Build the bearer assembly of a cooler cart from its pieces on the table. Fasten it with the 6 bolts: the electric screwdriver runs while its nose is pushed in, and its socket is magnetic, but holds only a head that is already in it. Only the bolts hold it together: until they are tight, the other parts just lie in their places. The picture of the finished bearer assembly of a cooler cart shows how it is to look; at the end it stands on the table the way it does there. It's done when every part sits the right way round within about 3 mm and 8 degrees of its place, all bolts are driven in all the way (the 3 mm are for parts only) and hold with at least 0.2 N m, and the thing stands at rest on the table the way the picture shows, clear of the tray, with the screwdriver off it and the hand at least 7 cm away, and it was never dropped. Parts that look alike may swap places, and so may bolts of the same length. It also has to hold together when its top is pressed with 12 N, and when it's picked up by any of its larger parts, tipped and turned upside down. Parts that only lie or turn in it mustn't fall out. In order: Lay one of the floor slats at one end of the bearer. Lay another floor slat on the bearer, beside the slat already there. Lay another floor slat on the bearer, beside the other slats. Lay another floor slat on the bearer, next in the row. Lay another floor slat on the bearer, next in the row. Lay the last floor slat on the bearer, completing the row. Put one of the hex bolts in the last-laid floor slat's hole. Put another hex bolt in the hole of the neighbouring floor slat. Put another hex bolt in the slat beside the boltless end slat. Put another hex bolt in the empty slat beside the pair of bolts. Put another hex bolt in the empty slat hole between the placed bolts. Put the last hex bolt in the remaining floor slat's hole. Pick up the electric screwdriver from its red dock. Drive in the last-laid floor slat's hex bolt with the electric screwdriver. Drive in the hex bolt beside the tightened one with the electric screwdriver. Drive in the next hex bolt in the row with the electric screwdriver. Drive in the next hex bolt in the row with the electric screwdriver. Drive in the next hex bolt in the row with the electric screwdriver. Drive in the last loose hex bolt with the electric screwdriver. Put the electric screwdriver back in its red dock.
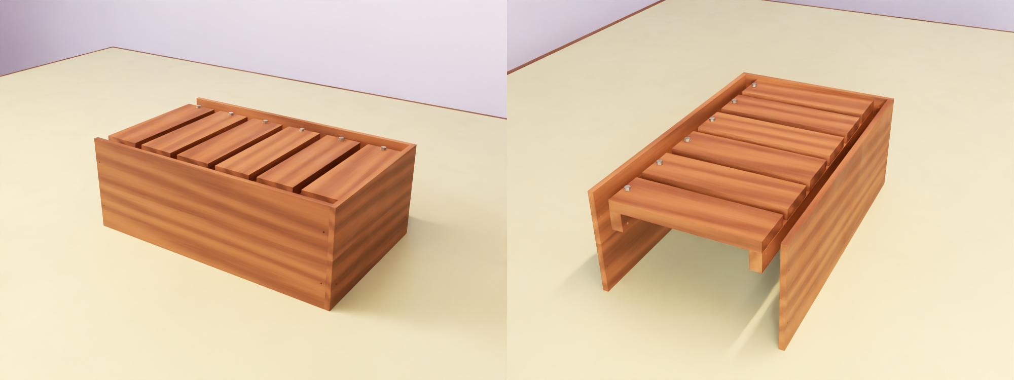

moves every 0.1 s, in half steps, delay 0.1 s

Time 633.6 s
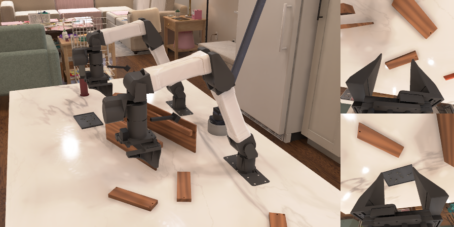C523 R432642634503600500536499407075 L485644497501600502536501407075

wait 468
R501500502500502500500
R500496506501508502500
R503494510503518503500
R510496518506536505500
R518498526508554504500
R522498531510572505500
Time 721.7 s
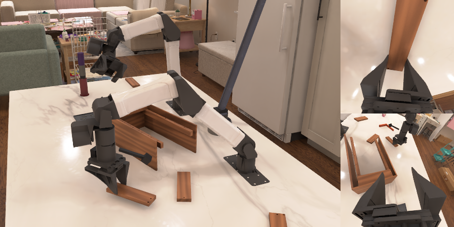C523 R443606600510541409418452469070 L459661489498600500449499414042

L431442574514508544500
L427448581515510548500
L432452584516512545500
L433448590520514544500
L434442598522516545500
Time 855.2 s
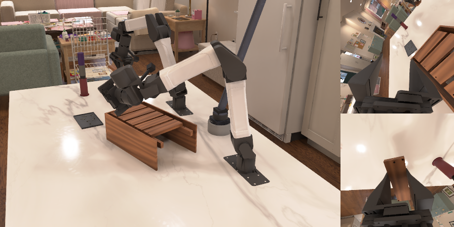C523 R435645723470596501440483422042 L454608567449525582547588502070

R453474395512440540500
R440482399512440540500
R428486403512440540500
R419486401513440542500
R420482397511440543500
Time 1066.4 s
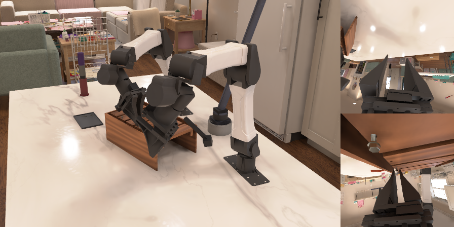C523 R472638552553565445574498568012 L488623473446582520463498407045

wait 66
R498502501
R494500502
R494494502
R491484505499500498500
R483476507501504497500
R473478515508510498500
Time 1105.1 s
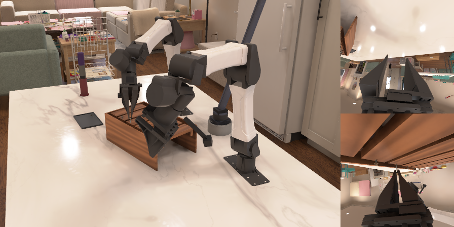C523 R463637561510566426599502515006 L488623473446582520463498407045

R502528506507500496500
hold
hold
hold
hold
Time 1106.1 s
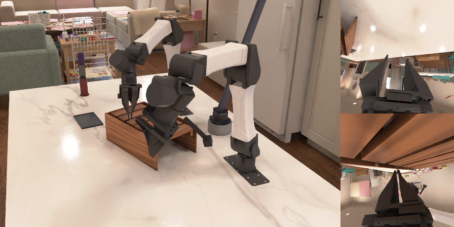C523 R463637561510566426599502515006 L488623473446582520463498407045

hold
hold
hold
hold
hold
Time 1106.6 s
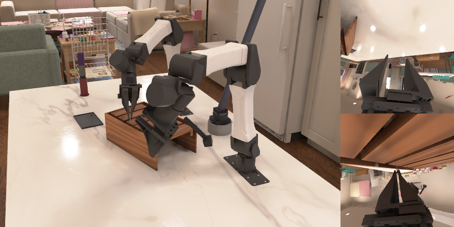C523 R463637561510566426599502515006 L488623473446582520463498407045

hold
hold
hold
hold
R504526505
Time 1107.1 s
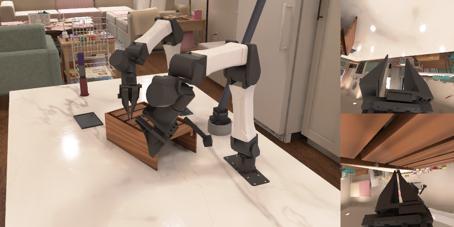C523 R463637561510566426599502515006 L488623473446582520463498407045

hold
hold
hold
hold
hold
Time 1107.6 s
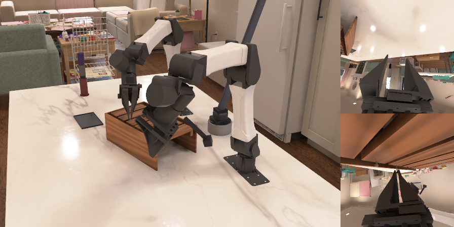C523 R463637561510566426599502515006 L488623473446582520463498407045

hold
hold
hold
hold
hold
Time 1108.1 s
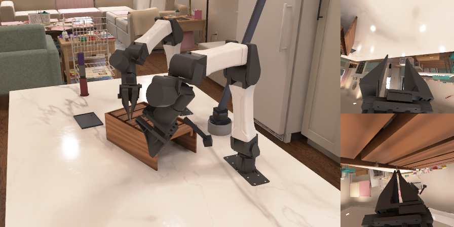C523 R463637561510566426599502515006 L488623473446582520463498407045

hold
hold
hold
hold
hold
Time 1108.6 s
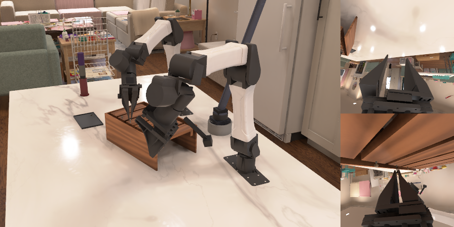C523 R463637561510566426599501515006 L488623473446582520463498407045

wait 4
R504524505
R504522505
R502520506507502496500
hold
R504522505
R504524505
R502528506508502493500
R502530508
hold
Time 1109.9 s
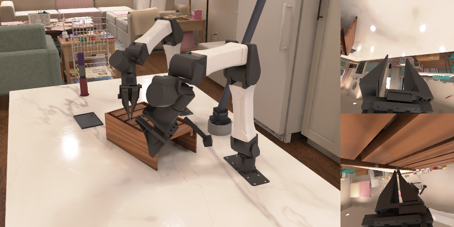C523 R462639562510567427599500514006 L488623473446582520463498407045

hold
hold
hold
hold
hold
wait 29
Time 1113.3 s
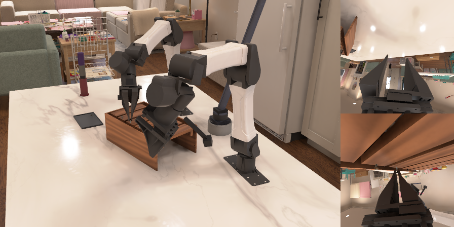C523 R463639561510567427599500514006 L488623473446582520463498407045

hold
hold
hold
hold
hold
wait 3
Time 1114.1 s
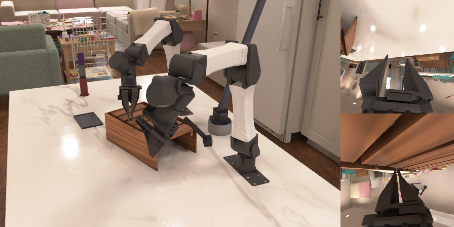C523 R463639561510567427599500514006 L488623473446582520463498407045

R503516503505500496514
R502506499501500497506
R498500501500500500500
hold
hold
R501500497
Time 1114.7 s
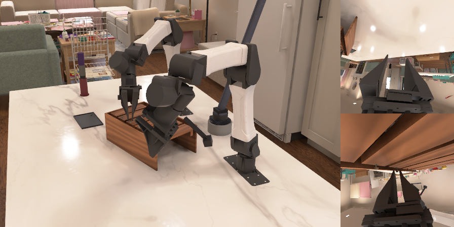C523 R462639561510567427599501514012 L488623473446582520463498407045

hold
hold
hold
hold
hold
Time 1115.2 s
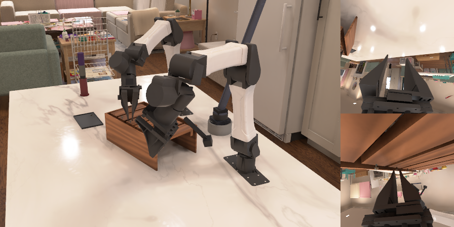C523 R463639561510567427599500514012 L488623473446582520463498407045

hold
hold
hold
hold
hold
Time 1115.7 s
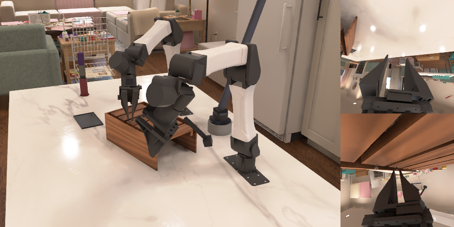C523 R463639561510567427599500514012 L488623473446582520463498407045

hold
hold
hold
hold
hold
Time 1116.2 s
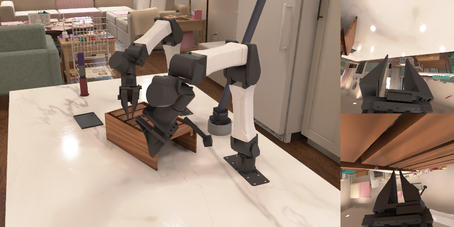C523 R463639561510567427599500514012 L488623473446582520463498407045

hold
hold
hold
hold
hold
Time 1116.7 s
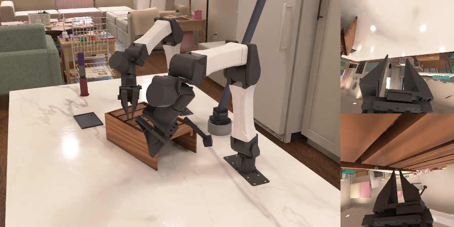C523 R463639561510567427599501515012 L488623473446582520463498407045

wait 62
R498490501498500501500
R495478504
R497466505496500501500
R494454508
R482452516499508498500
R468456526505520494504
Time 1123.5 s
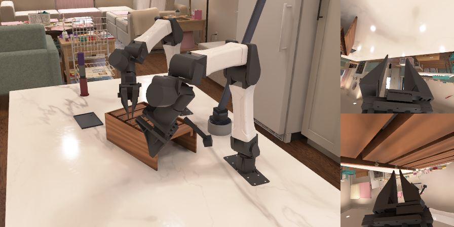C523 R461635563510568427599499513012 L488623473446582520463498407045

R449466539512538486500
R432480552519554480500
R419492563523566474500
R416508572525574471500
R418524582526580469500
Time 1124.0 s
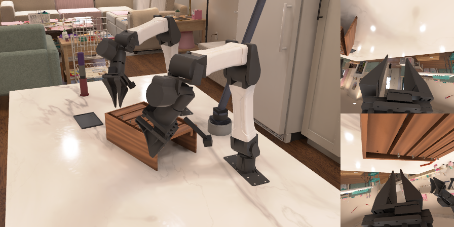C523 R446631576492578438593484468016 L488623473446582520463498407045

R418536588524584470503
R417546597522590470500
R414552608523596472496
R419552611521596475500
R428550606520592477500
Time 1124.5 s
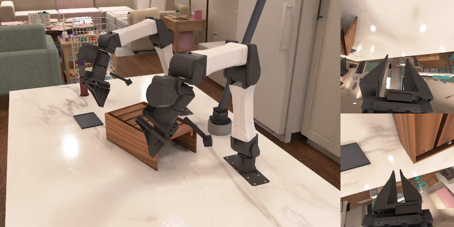C523 R426641600475591467539479410014 L488623473446582520463498407045

R439546607517586480500
R444546609518586484500
R447546615519586486500
R454548617519584488500
R469550610517578488500
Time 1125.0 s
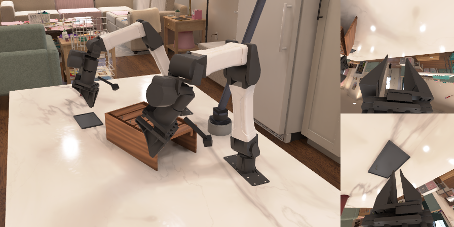C523 R413652626475597500468491406014 L488623473446582520463498407045

R481554602517568488500
R489554579512552492500
R493554552509534495500
R497550530505520496500
R499544517
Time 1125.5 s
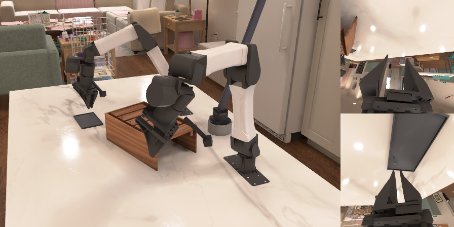C523 R408661641480597516434499425014 L488623473446582520463498407045

R502536508
R504526505
R502520506
hold
hold
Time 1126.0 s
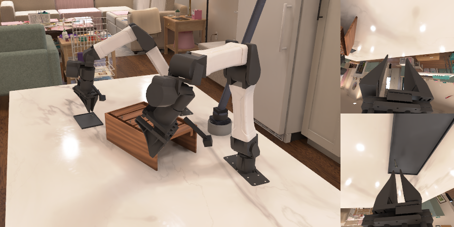C523 R408664641481597516434499425014 L488623473446582520463498407045

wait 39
R495516506
R491518505504502499500
R490520503504502499500
R489516504502502499500
R489514504502502499500
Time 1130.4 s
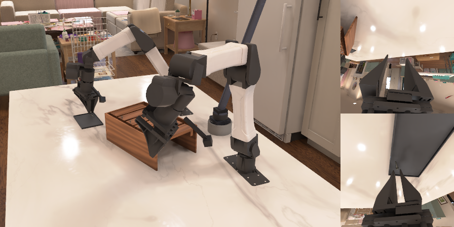C523 R409666642483597517434502425014 L488623473446582520463498407045

R490514501502502499500
R492518502501502497500
R495518504501502497493
R496516501
hold
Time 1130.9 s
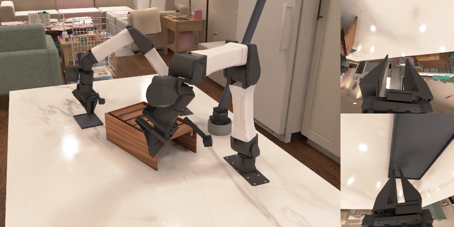C523 R408668642484597517434503425014 L488623473446582520463498407045

hold
hold
R497516503501502497497
hold
R497514503
